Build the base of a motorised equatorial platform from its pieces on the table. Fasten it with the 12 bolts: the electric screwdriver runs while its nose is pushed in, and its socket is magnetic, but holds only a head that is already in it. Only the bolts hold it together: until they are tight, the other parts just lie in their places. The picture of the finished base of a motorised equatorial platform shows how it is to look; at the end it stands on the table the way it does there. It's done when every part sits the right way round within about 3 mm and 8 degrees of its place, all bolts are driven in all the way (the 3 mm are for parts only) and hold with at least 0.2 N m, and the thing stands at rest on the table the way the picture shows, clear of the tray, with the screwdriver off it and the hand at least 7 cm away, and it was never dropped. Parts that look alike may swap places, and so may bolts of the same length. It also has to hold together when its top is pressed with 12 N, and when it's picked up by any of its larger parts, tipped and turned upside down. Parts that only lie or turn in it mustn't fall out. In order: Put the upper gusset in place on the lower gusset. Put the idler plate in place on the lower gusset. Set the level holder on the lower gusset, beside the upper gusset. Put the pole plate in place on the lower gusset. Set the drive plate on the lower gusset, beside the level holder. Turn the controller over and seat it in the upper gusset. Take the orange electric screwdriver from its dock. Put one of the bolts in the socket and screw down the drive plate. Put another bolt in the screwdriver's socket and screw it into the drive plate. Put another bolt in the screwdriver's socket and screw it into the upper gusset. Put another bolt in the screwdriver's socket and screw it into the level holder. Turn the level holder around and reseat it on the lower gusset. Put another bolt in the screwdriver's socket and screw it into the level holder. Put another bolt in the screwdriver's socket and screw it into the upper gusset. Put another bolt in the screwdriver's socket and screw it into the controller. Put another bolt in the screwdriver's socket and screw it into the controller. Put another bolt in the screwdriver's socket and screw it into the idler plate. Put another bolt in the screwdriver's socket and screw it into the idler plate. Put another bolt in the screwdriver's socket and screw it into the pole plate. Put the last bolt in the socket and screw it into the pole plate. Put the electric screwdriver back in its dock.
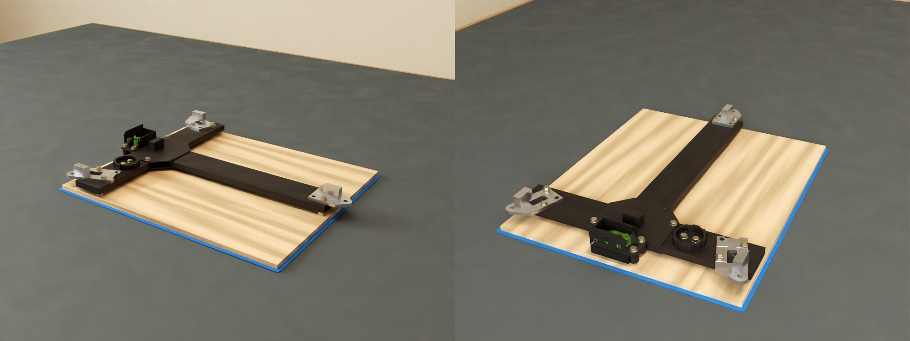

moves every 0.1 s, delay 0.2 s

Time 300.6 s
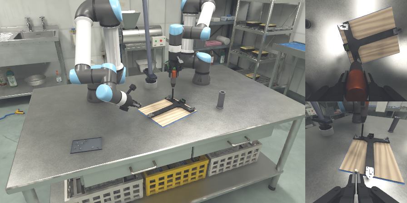C529 R481652517552559563577500436002 L534625566501600501406501465035

hold
L500506500
hold
hold
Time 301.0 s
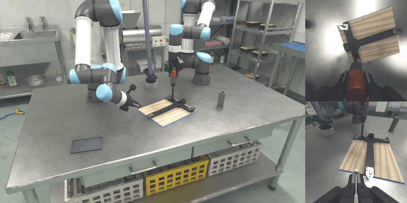C529 R481652517552559563577500436002 L534625566501600501406501465035

hold
hold
hold
hold
